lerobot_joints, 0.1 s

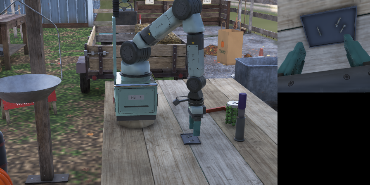R joints 46 47 1 129 -13 4 -31, 251 -277 55, 0 0 -100, 0 100 0, 76. Camera -119 -1804 694, 7 96 -28, 100 -8 0
{"j1.pos": 45.6, "j2.pos": 47.4, "j3.pos": 1.1, "j4.pos": 129.0, "j5.pos": -13.2, "j6.pos": 3.7, "j7.pos": -31.2, "grip.pos": 81}

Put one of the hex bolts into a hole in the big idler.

{"j1.pos": 46.0, "j2.pos": 48.8, "j3.pos": 1.5, "j4.pos": 127.9, "j5.pos": -18.0, "j6.pos": 3.7, "j7.pos": -36.0, "grip.pos": 44}
